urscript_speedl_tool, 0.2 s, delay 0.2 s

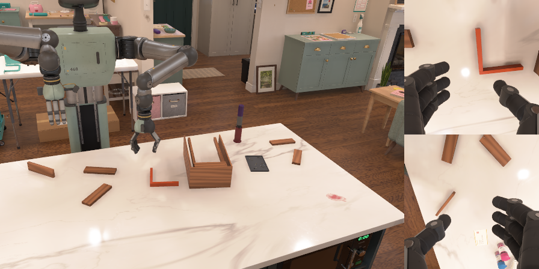R -557 625 1301, 0 100 -1, 38 -1 -92, 58, tips 0 -39 145, 23 37 146, 0 37 146, -23 37 147. L -216 812 1396, 3 99 -14, 100 -4 -7, 61, tips 0 41 145, 23 -39 146, 0 -38 146, -23 -39 146. Base. Camera 1729, 2 46 89, 100 -5 0

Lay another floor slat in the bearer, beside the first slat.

speedl(in_tool([-0.003, 0.001, 0.001, 0.00, 0.00, 0.00]), a=5) # right
rq_move(135) # right
set_thumb([0.000, 0.000, 0.000]) # right
set_index([0.000, 0.000, 0.000]) # right
set_middle([0.000, 0.000, 0.000]) # right
set_ring([0.000, 0.000, 0.000]) # right
speedl(in_tool([-0.051, -0.213, 0.029, 0.08, 0.07, 1.33]), a=5) # left
rq_move(130) # left
set_thumb([0.000, 0.000, 0.000]) # left
set_index([0.000, 0.000, 0.000]) # left
set_middle([0.000, 0.000, 0.000]) # left
set_ring([0.000, 0.000, 0.000]) # left
set_base([0.000, 0.000, 0.00])
